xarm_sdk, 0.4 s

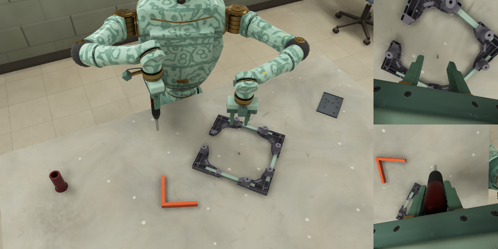R 522 -119 282, 0 0 -100, -96 -29 0, 32. L 520 200 149, -1 0 -100, 13 99 0, 46. Base. Camera 1340 -66 1086, -66 5 -75, 7 100 0
right.set_servo_cartesian([521.6, -118.8, 282.4, 180.0, 0.1, -73.4])
right.set_gripper_position(244)
left.set_servo_cartesian([520.2, 200.3, 148.7, -179.8, -0.5, 172.5])
left.set_gripper_position(353)
base.move(0.0, 0.0, 0.0)

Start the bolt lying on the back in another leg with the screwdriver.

right.set_servo_cartesian([521.7, -118.8, 283.1, 180.0, 0.1, -73.4])
right.set_gripper_position(0)
left.set_servo_cartesian([529.4, 202.6, 132.8, -179.7, -0.5, 134.0])
